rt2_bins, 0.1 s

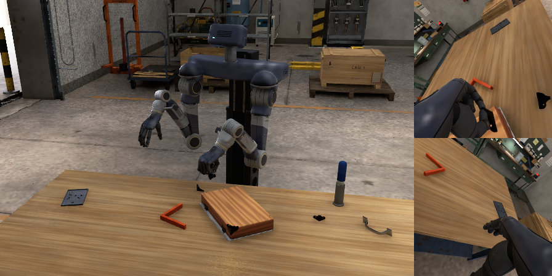R 321 -283 169, 0 0 -100, 100 0 0, 96, tips 15 -12 123, 21 106 124, 4 106 125, -13 107 122, -28 104 102. L 450 127 134, 0 0 -100, -82 58 0, 0, tips 18 -39 106, 19 -51 108, 6 -44 66, -10 -41 59, -21 -41 54. Base. Camera 1864 1034 946, -79 -51 -35, -54 84 -1

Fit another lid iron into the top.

0 128 128 128 128 128 128 0 128 128 128 128 128 128 128 128 128 128 128 128 128 128 128 128 128 128 128 128 128 255 128 128 128 128 128 128 128 128 128 128 128 128 128 128 128 128 128 128
